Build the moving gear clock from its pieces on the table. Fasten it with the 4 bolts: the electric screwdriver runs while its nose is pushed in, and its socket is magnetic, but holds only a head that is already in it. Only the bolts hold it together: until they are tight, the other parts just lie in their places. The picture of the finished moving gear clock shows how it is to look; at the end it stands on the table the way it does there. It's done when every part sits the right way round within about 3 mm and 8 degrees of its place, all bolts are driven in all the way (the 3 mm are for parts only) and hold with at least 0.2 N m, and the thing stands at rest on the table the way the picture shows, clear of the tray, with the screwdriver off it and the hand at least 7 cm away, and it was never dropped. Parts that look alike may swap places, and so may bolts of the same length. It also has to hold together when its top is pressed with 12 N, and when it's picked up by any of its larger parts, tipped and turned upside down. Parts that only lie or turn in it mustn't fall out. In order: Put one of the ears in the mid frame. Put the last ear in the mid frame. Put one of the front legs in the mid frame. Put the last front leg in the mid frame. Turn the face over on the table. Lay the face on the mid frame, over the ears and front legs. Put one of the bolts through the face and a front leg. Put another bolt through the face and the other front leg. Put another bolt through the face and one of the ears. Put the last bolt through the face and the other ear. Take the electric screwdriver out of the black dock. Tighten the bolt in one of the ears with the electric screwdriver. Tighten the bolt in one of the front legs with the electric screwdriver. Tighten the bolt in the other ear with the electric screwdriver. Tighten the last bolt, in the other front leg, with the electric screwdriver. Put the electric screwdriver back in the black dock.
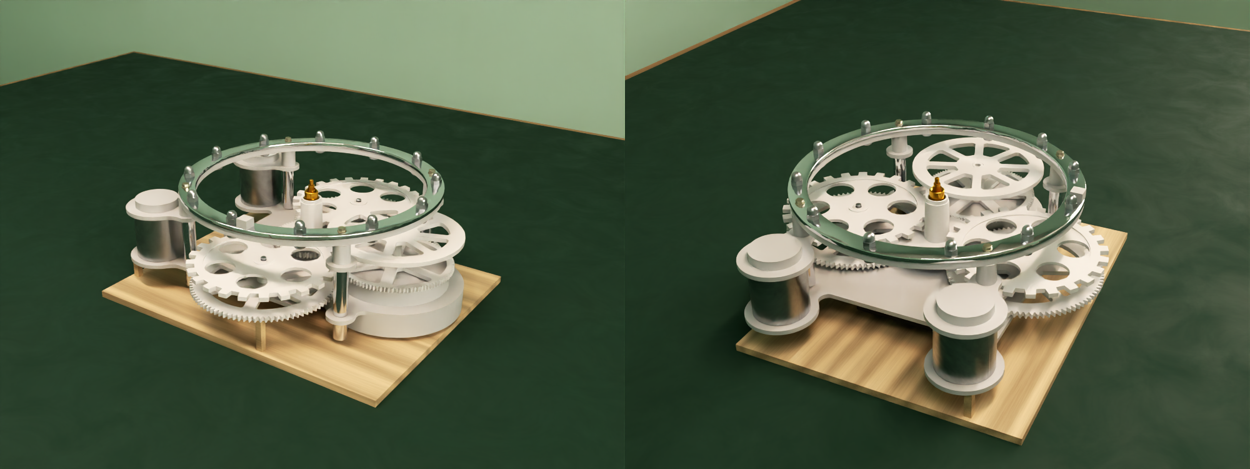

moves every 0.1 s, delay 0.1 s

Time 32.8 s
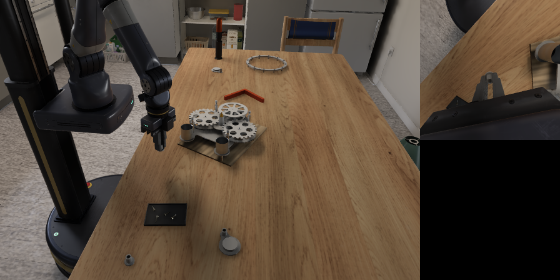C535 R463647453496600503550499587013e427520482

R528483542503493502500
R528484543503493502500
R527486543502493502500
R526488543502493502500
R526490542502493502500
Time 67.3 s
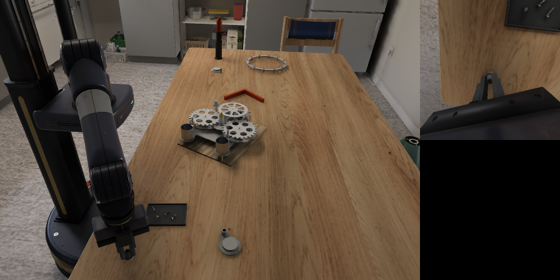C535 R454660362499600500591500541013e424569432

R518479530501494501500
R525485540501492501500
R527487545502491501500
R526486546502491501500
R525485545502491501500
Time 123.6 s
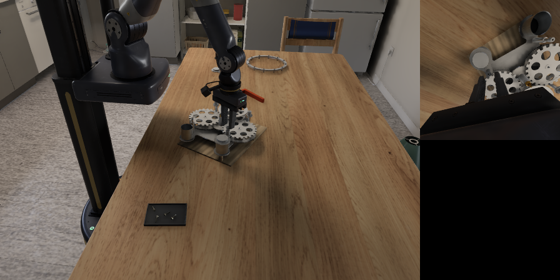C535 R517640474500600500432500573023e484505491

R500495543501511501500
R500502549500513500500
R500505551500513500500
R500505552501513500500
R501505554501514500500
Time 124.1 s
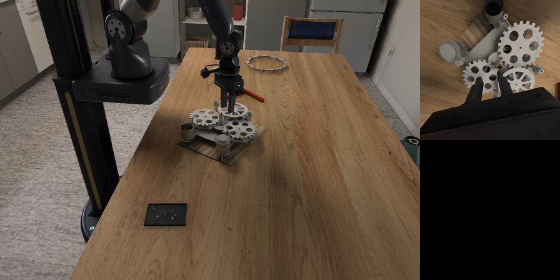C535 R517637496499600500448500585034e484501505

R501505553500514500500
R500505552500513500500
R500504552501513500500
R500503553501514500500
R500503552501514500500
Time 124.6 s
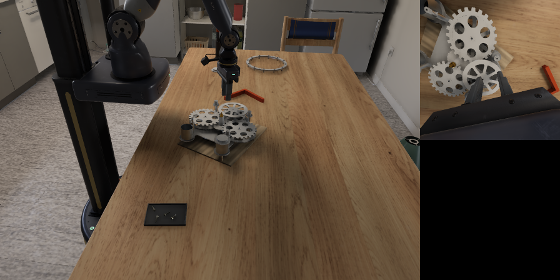C535 R517640525499600500471500596034e488502524

R500504553501514500500
R501505552501513500500
R501505552501513500500
R500504551501513500500
R500504551501514500500
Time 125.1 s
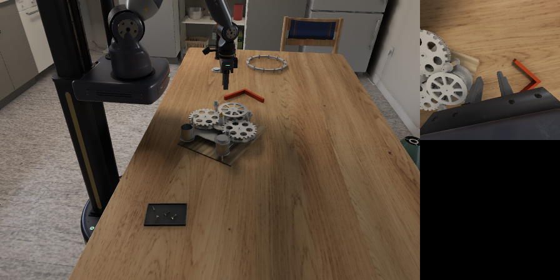C535 R517642554499600500496500600034e487505543

R500503551500514500500
R499504552500514500500
R498504550501513500500
R499504550501513500500
R500504551501513500500
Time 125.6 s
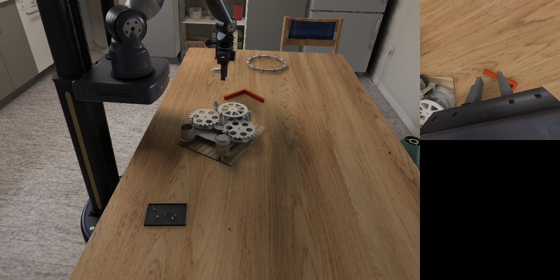C535 R516645583499600499522501597034e484511561

R500504551501513500500
R500505551501514500500
R499505551500514500500
R499504551500513499500
R499503552501513499500
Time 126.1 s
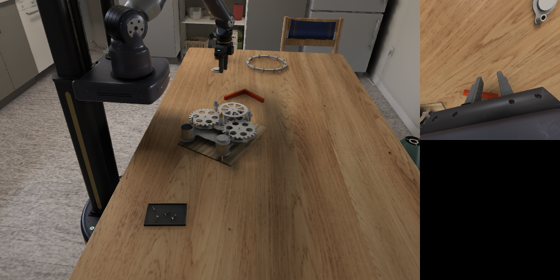C535 R516648611499600499547501588034e481521576

R499503551501514500500
R500504550500513500500
R500503550500513500500
R499505546501512500500
R500510536501510500500
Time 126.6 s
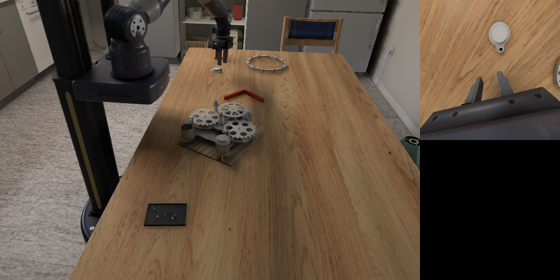C535 R515650640500600498568502574034e478535589

R500515523501507499500
R501518510
R500515502
R500508500
hold
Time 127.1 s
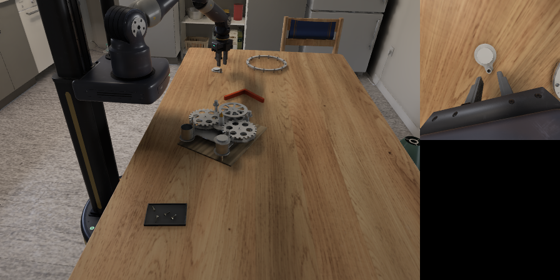C535 R515658651500600499575500566034e477548595

R500499499500500500500
hold
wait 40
R498503500
R496510501
R496513502
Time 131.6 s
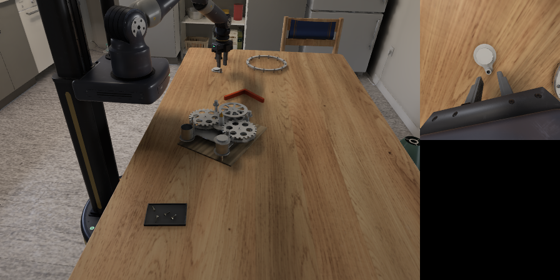C535 R515659651500600499575500566034e477549595

R497511501
R498509499
R499508499
R499506500
hold
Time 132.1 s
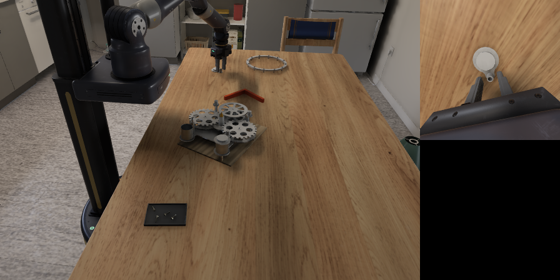C535 R514666652500600499575501566034e477554596

hold
R500499499500500500466
hold
hold
R499499499
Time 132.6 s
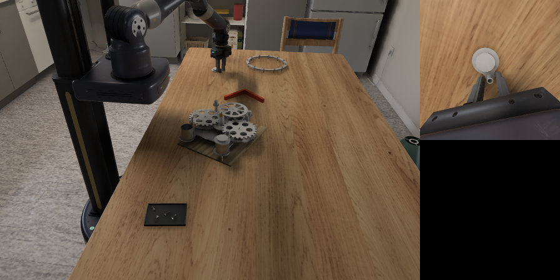C535 R514666652500600499575501566023e477555597

hold
hold
hold
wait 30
R500494499
R500485499
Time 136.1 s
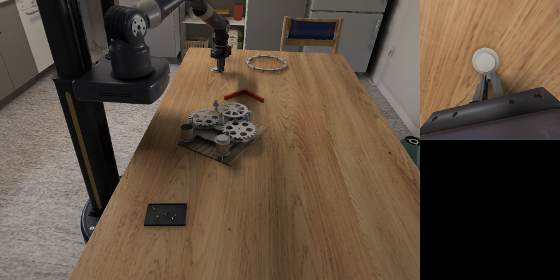C535 R514666652500600499575501566013e477555597

R502479499
R506477498
R514481497
R522487497
R524493497
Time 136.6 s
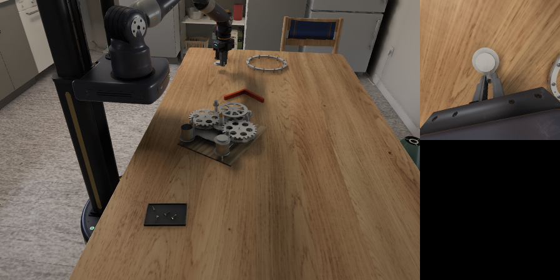C535 R519656652500600499575501566013e478549595

R521497497
R513499498
hold
hold
hold
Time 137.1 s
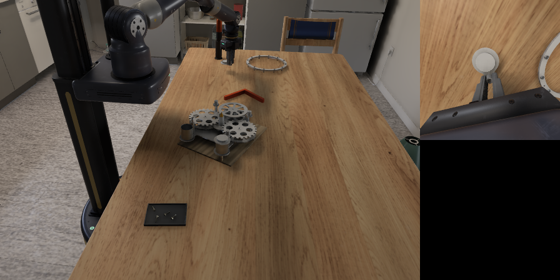C535 R526655651500600499575501566013e482554593

hold
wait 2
B500502500
R500499499 B502508500
B505518500
B507528500
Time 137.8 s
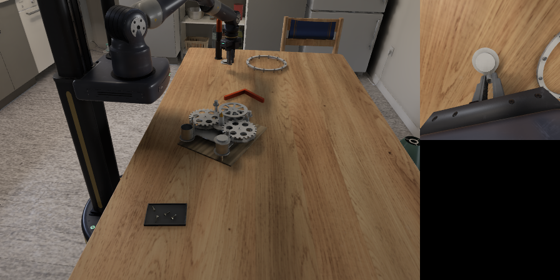C535 R527655653500600499575500566013e482554594

B509538500
B511545500
B513553500
B514557500
B515562500
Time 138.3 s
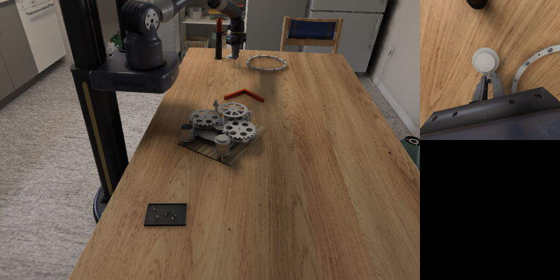C535 R536655676500600499575501566013e490554615

B516563500
B517566500
B516564500
B515562500
B514558500
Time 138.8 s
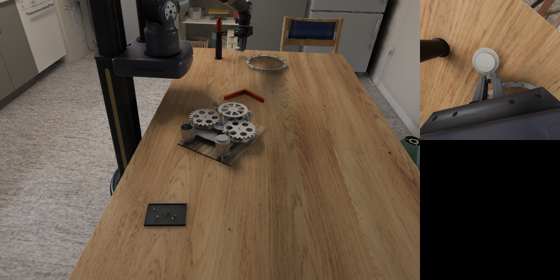C535 R548655710500600499575501566013e503554649

B514554500
B512547500
B510539500
B507530499
B505521500
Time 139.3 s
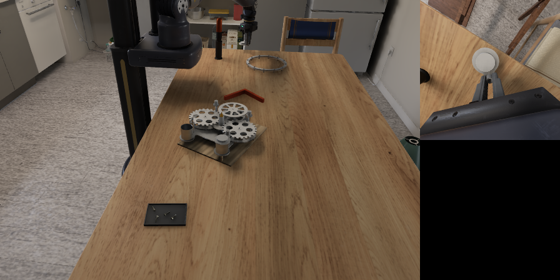C535 R557655735500600499575501566013e512553675

B502510500
hold
hold
hold
hold
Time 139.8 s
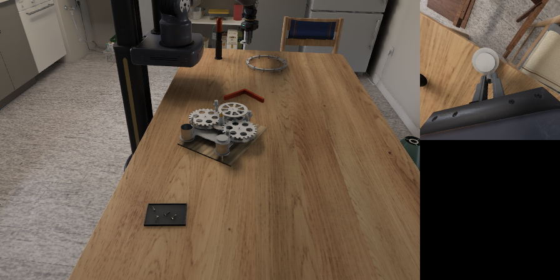C535 R559655739500600499575501566013e514553681

hold
hold
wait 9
R499498496500499500500
R496497485500497499500
R494495472499495499500
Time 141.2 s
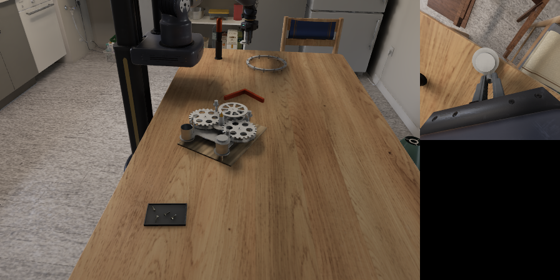C535 R559655738500600499575501567013e514553681

R490493460499493498500
R488492452498491498500
R487491448498490498500
R487492447497490499500
R487493445497490499500
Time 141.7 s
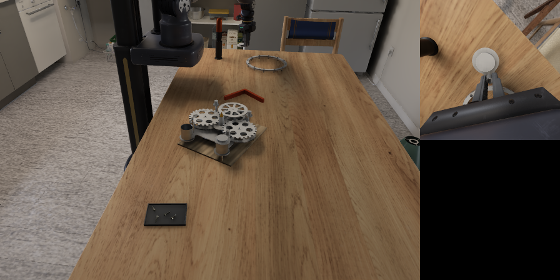C535 R553652714504600497563500578013e513533673

R487493446497490499500
R487493447496490500500
R487493447496489500500
R487493448497489500500
R486492447497489500500
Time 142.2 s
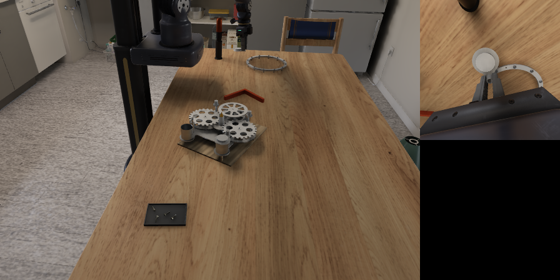C535 R547648685506600493546504589013e513517661

R487492447496490501500
R488491447496490501500
R488492446497489501500
R487493446497489502500
R487492446497489502500
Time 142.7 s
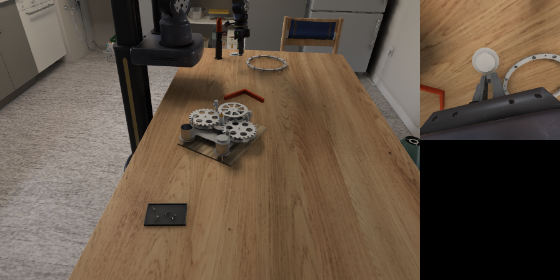C535 R540644656506599489527509596013e513507647

R488492447497489502500
R488493446497489502500
R488493446497489503500
R488492448497489503500
R488492448497489503500
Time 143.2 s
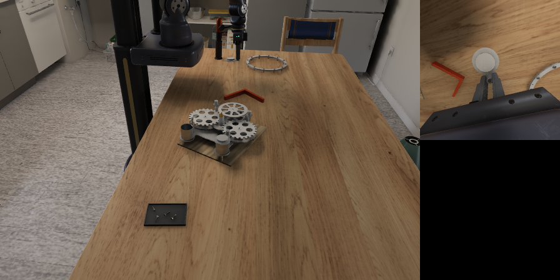C535 R534640627504599485505514599013e514500630

R489493448497489503500
R489493447498488503500
R488493446498488503500
R487492445498489503500
R487492446498489503500
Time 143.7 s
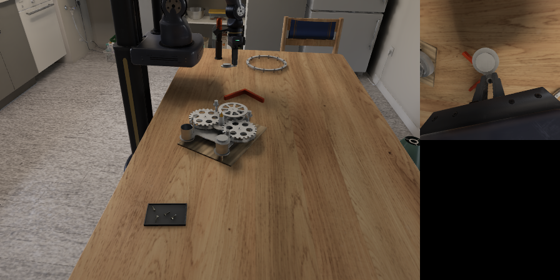C535 R528636598502599483482517597013e512496610

R486492447499488504500
R486493447499488504500
R486494446499489503500
R486494448499489503500
R485493448499488504500
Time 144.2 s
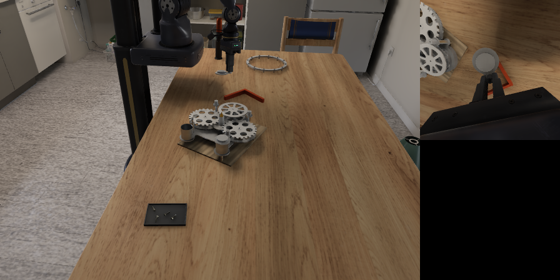C535 R521633570500599483461515591013e504493590

R485494449499488504500
R484496450499489504500
R481497450499489504500
R480498452499490504500
R478500452499490504500
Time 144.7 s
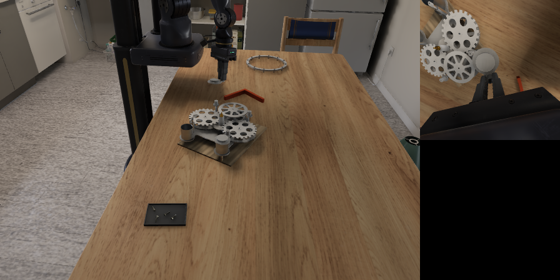C535 R512631543497598483441512580013e494494575

R478501452500489504500
R477500452500489504500
R475501452500489505500
R475502455500490505500
R475502456500490504500
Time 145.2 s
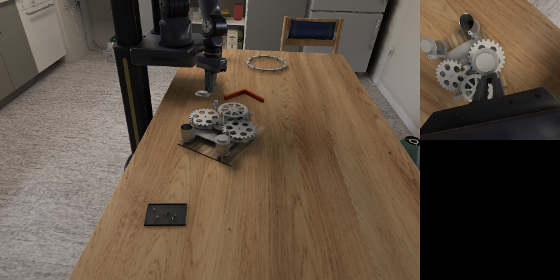C535 R499632517493598483425506566013e486498561

R475502456500490504500
R476503457501490504500
R480508464501491503500
R486514474500494502500
R493518487
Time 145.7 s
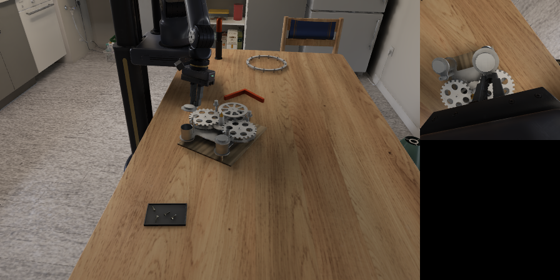C535 R487635495490598483414500551013e480505549

R498516496500499501500
R500509500
hold
hold
hold
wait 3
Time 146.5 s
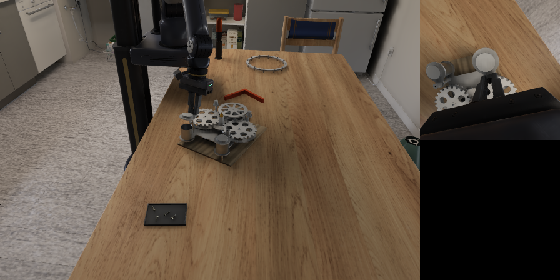C535 R486641493489598483413499550013e480510544

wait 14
R499500501
R499502501
R500504502499500500500
R500504502
R499504501
R499504500
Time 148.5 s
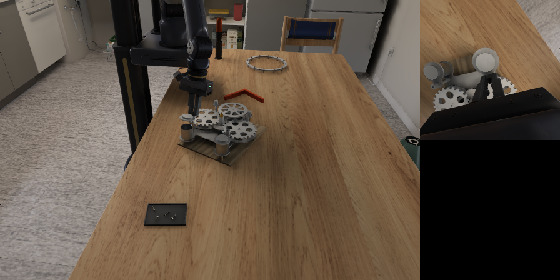C535 R486642494489598483413499550013e480511543

R500503500
hold
R500501500
R499501500
R499501499
R498501499
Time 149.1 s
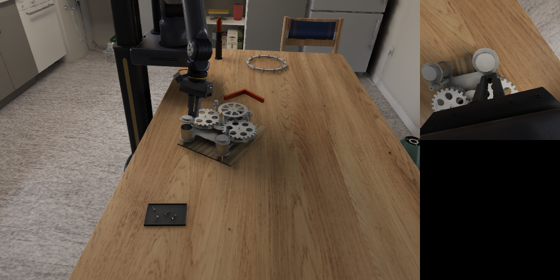C535 R486644493489598483413499550013e480512542

R498501498
R499501498501500499500
R499501499
R498500499503500498500
R498500499505500497500
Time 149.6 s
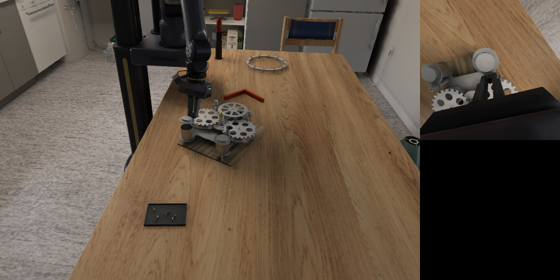C535 R485644493490598485413499550013e480513542

R499500499506500496500
R499501500507500496500
R499501500507500496500
R500500501507500496500
R500500501504500497500
